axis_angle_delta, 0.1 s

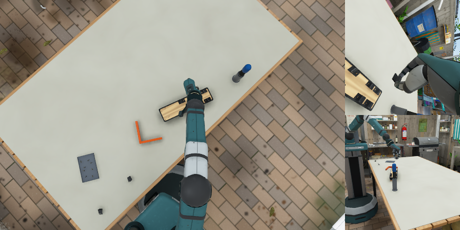R 588 433 222, 34 -16 -93, 40 92 -1, 6, tips 15 31 124, 16 59 125, 7 45 63. Base. Camera 321 330 1386, 8 7 -99, 70 -71 1

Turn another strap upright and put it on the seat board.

position: 0.1 -0.1 0.0; rotation: 0.10 0.99 0.08 0.1; gripper: 0.0; thumb: 0.2 1.0 -0.3; index: 0.2 -1.0 -0.3; middle: 0.0 0.0 0.0
base: -3.3 0.0 0.0
